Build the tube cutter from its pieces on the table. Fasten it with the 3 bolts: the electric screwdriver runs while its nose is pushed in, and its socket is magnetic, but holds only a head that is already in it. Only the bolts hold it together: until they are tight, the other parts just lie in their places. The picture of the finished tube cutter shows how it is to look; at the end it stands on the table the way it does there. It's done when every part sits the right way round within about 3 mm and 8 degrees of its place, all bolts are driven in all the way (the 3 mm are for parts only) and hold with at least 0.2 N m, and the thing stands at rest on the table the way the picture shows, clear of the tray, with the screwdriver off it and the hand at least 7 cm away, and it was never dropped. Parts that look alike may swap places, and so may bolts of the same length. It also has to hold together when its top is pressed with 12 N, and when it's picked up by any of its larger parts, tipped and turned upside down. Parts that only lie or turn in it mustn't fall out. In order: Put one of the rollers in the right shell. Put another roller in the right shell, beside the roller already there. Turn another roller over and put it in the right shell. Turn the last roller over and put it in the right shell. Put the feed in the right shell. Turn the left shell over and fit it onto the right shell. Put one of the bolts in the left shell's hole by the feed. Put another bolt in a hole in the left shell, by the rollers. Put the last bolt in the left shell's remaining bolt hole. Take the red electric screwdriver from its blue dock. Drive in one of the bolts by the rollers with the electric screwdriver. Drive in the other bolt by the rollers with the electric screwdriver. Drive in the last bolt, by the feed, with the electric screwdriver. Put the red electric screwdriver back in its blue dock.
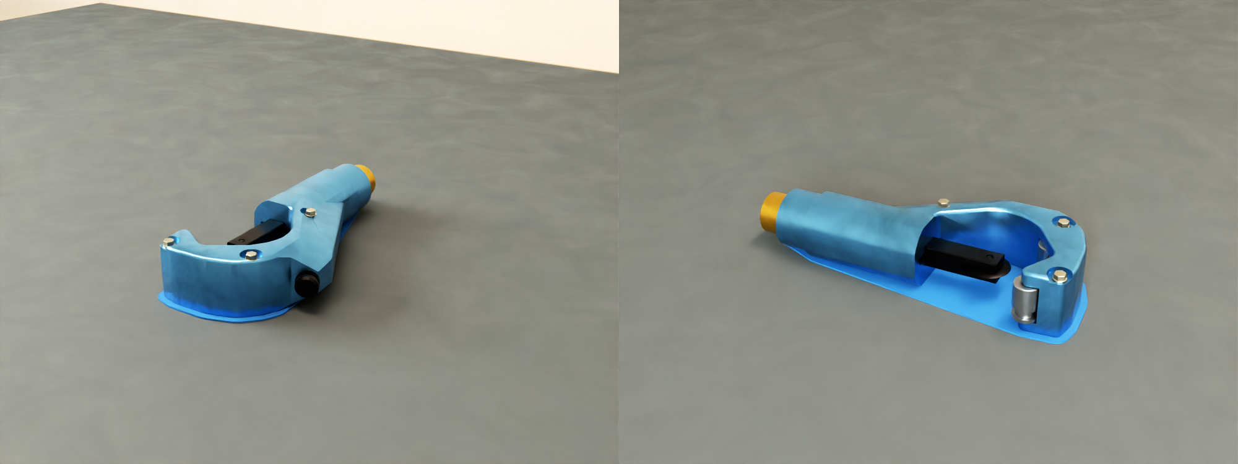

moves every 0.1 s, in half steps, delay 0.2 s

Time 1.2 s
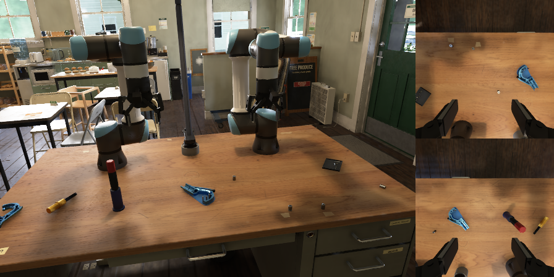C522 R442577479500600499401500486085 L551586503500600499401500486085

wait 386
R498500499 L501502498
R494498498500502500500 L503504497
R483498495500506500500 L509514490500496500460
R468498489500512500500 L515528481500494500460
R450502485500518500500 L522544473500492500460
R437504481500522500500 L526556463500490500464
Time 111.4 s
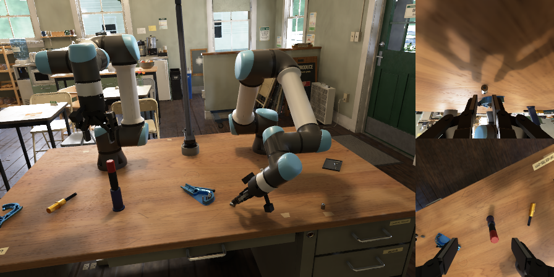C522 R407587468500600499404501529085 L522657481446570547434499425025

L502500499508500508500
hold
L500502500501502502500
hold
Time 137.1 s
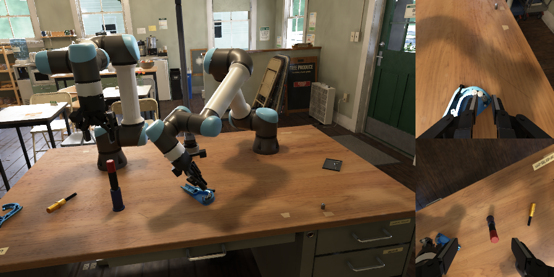C522 R407587468500600499404501529085 L490645491556583500499500400025

L580478488502502532500
L584484487502500532500
L587486486502502532500
L584492487504502532500
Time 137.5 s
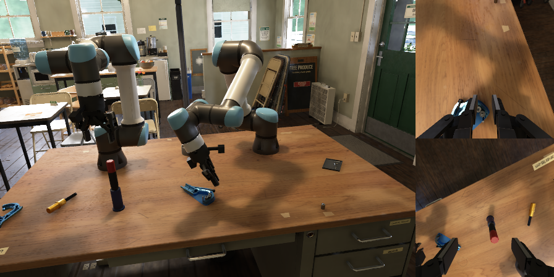C522 R406587468501600499404501529085 L504640490540591500498501400025

L587494486502502533500
L588496486502502533500
L592496487503500534500
L590500487503500534500
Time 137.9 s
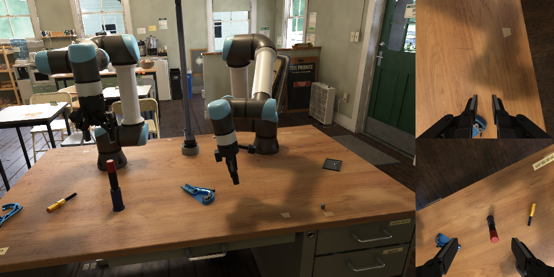C522 R407587468501600499404501529085 L523638486517599501496502400025

L590502487502502533500
L590504489502502533500
L586506487504502532500
L586508487504502532500
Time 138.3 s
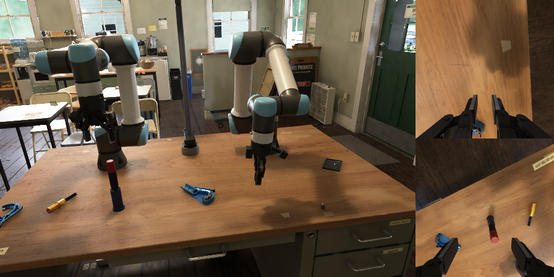C522 R407587468501600499404501529085 L544637484491600502494502400025

L587508486502500532500
L587510486502500532500
L588514486504502532500
L588516488504502532500
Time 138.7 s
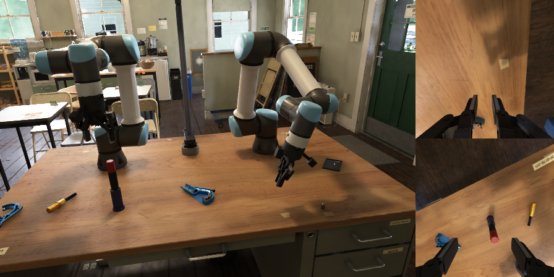C522 R407587468501600499404501529085 L563639481467594504492502400025

L588516486502502533500
L585518485502502532500
L586522487504502532500
L584522487504502532500
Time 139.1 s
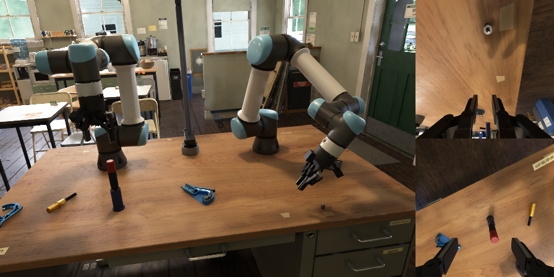C522 R407587468501600499404501529085 L583642478445583506490501400025

L582528486504502532500
L571532490503500530500
L552536493502500523500
L528534495500502515500
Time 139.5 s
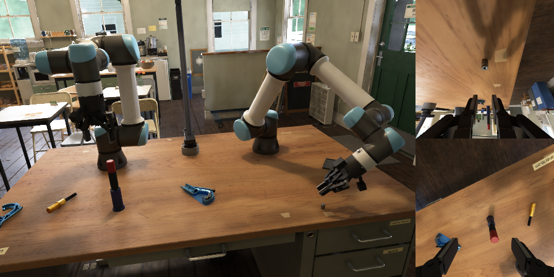C522 R407587468501600499404501529085 L602647476427568508489500401025

L508530500500502506500
L498522501501500502500
L494514500
hold
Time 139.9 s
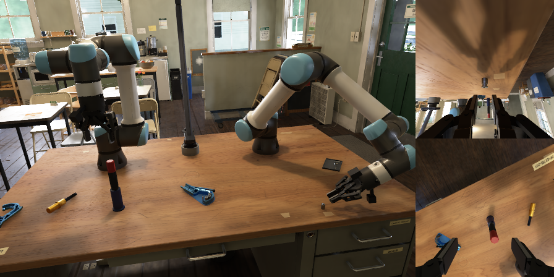C522 R407587468500600499404501529085 L609654475419559509488499401025

hold
L500500500
hold
hold
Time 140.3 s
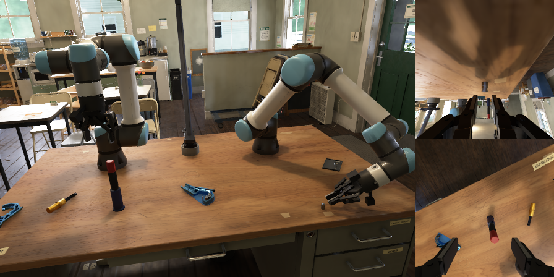C522 R407587468500600499404501529085 L608656475419558509488500401025

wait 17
L500502500
L498504499
L494508500
L489516501
L487522503
L489522501
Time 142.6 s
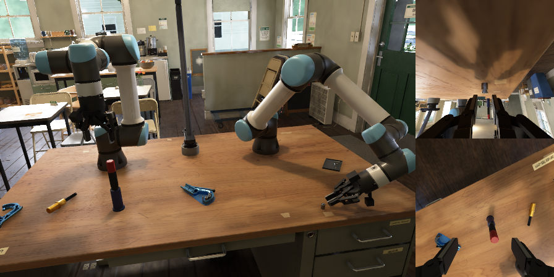C522 R407587468500600499404501529085 L608657475419558509488500401025

L491516502
L494510500
L498506499
hold
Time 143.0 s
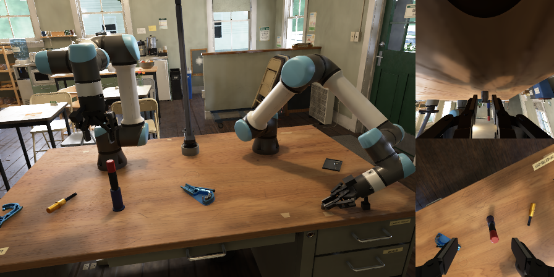C522 R407587468500600499404501529085 L605662475419558509488500401025

hold
L500500500500500500475
hold
hold
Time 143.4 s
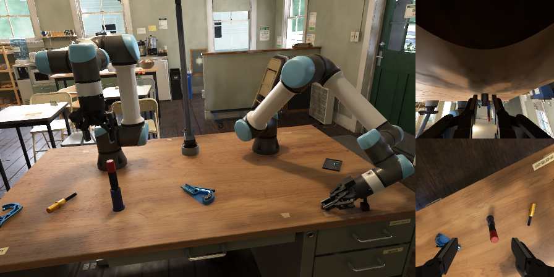C522 R407587468500600499404501529085 L605662475419558509488500401025

hold
hold
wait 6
L500496500
L498492499
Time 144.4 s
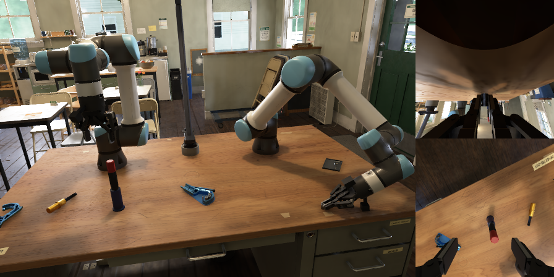C522 R407587468500600499404501529085 L605662475419558509488500401013

L494482500501500498500
L487472501499500496500
L473466501495502486500
L454468500495504478500
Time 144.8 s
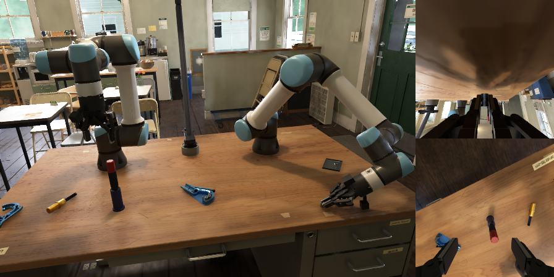C522 R407587468500600499404501529085 L604659475420559509488500401013

L436470498493504471500
L428476500490504466500
L421480500489504464500
L421484500489504464500
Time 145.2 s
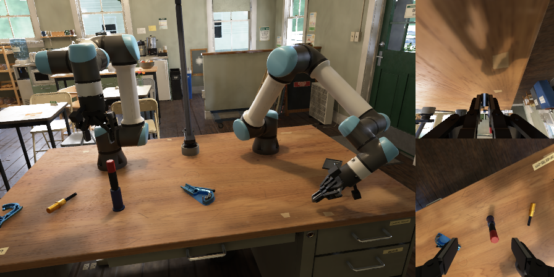C522 R407587468500600499404501529085 L593653475431572509485498401013

L421488500489504464500
L423492501491504464500
L421496502491506464500
L421498502489506464500
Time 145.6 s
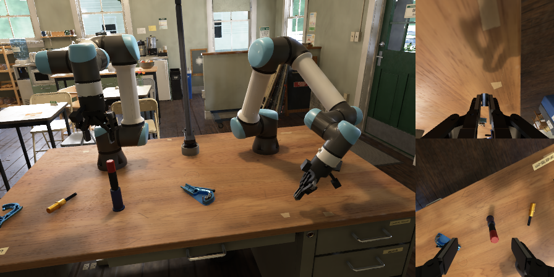C522 R407587468500600499404501529085 L575649475453588504481495402013

L421498500489504464500
L422500498491504464500
L424502499491504464500
L421504500489506464500
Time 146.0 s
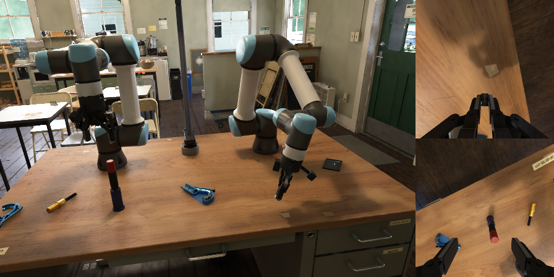C522 R407587468500600499404500529085 L558649475479598499476494403013

L421506500489506464500
L424508499491504464500
L421512500491504464500
L423516501491506464500
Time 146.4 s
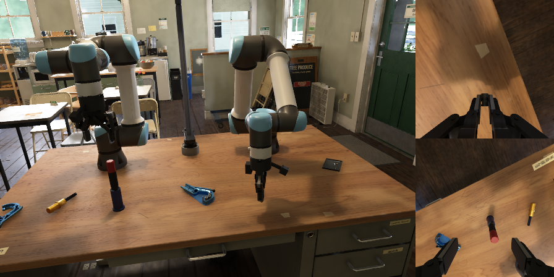C522 R407587468500600499404500529085 L541650474505600492471494404013

L424520499491506464500
L424522499489506464500
L425526501491506464500
L430528500490504468500
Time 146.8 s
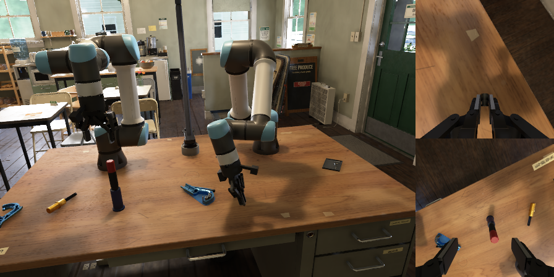C522 R407587468500600499404500529085 L523653474531594485467496406013

L444528500492504475500
L461524500494502482500
L477518500497502489500
L489514501
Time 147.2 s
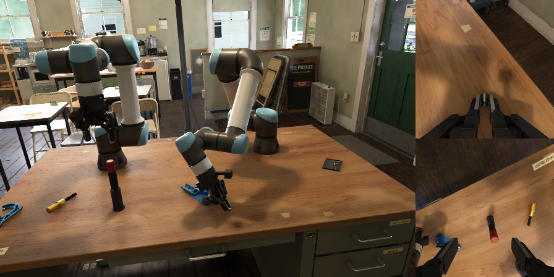C522 R407587468500600499404500529085 L510659474550584479463498407013

L496508501
L500504500
hold
hold
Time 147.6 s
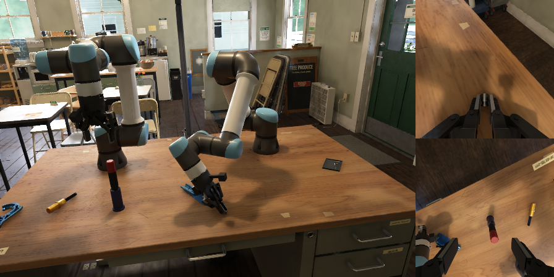C522 R407587468500600499404501529085 L507662474553582477463498407013

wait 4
L500500500500500500514
L500500500500500500512
hold
hold
